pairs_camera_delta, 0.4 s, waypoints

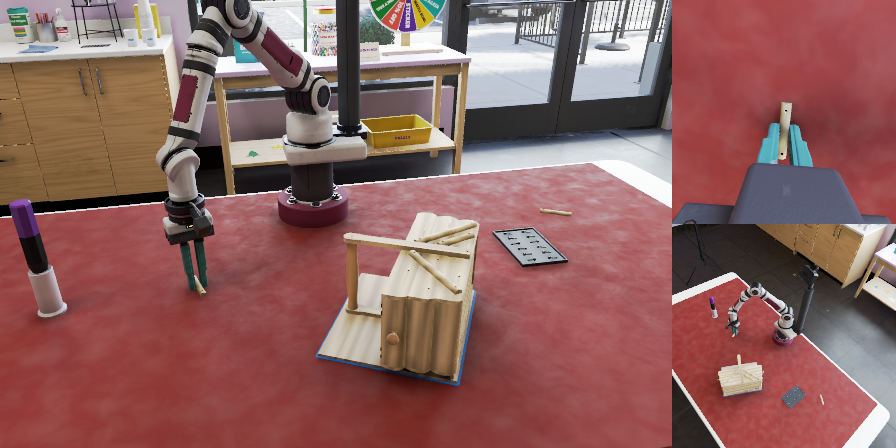R -264 110 1045, 3 90 44, 88 -23 42, 10. Camera 570, -2 -89 -45

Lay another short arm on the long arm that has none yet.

position x=+1 y=-15 z=-8 rotation rx=-0.1 ry=-0.1 rz=+0.0 grip=-10
